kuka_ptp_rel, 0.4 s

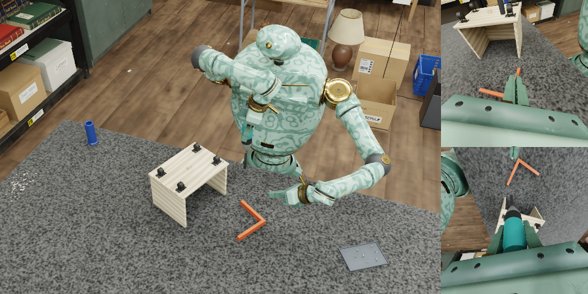R joints 143 1 -103 71 -106 133 -83, 489 -17 1133, 5 -25 -97, 99 17 0, 37. L joints 66 44 -54 94 142 -85 115, 509 106 900, -16 -84 -52, -87 37 -33, 2. Torso joints 228. Base. Camera 1602 268 2087, -71 -24 -66, -33 94 2

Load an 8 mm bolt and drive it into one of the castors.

R: GRIP(0.0)
L: PTP_REL {A1 -2.17, A2 -5.76, A3 -1.14, A4 2.66, A5 1.84, A6 13.81, A7 12.14}
L: GRIP(0.4)
